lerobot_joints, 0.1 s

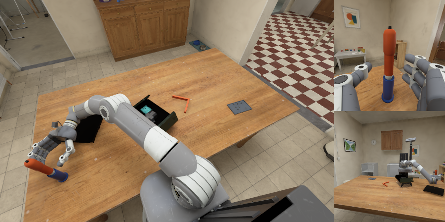R joints -23 77 22 53 6 130 -85, 422 519 145, -87 49 1, 49 87 0, 83, tips 0 -58 176, 30 48 178, 0 49 178, -30 48 178. Torso joints 673. Base. Camera 8 125 776, 56 -26 -79, -42 -91 0
{"j1.pos": -22.5, "j2.pos": 77.4, "j3.pos": 21.8, "j4.pos": 53.1, "j5.pos": 6.4, "j6.pos": 130.3, "j7.pos": -84.5, "grip.pos": 55, "thumb_x.pos": 0.0, "thumb_y.pos": -57.9, "thumb_z.pos": 175.9, "index_x.pos": 30.3, "index_y.pos": 48.2, "index_z.pos": 177.9, "middle_x.pos": 0.0, "middle_y.pos": 48.5, "middle_z.pos": 177.8, "ring_x.pos": -30.3, "ring_y.pos": 48.5, "ring_z.pos": 177.8, "t1.pos": 673.5, "forward.pos": 0.0, "left.pos": 0.0, "turn_left.pos": 0.0}

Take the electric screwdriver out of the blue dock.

{"j1.pos": -22.9, "j2.pos": 75.9, "j3.pos": 21.5, "j4.pos": 55.9, "j5.pos": 8.6, "j6.pos": 127.6, "j7.pos": -84.0, "grip.pos": 54, "thumb_x.pos": 0.0, "thumb_y.pos": -57.7, "thumb_z.pos": 175.9, "index_x.pos": 30.3, "index_y.pos": 47.5, "index_z.pos": 177.8, "middle_x.pos": 0.0, "middle_y.pos": 48.2, "middle_z.pos": 177.8, "ring_x.pos": -30.3, "ring_y.pos": 48.2, "ring_z.pos": 177.8, "t1.pos": 673.5, "forward.pos": -0.1, "left.pos": 0.0, "turn_left.pos": 0.0}
